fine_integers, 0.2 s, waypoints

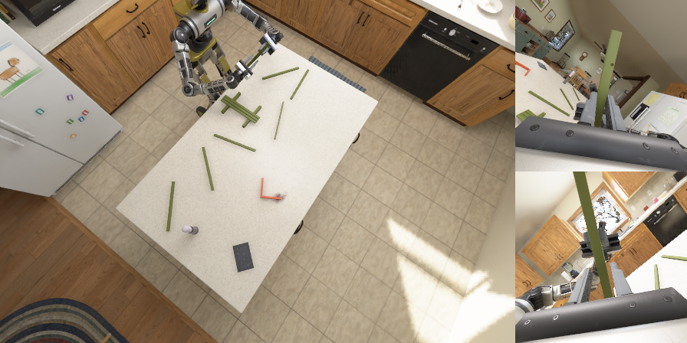R 471 -23 285, 8 99 15, 87 0 -50, 34. L 502 10 337, 13 -96 23, -87 0 50, 17. Base. Camera 1098 -901 1364, -15 26 -95, 80 59 4
47066,-2299,28512,-13192,-6842,-9223,3361,50158,1036,33655,12692,-6104,9801,1659,0,0,0

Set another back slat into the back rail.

47072,-1387,28496,-13206,-6833,-9229,3361,50097,997,33720,12695,-6126,9800,0,-1,-6,-3
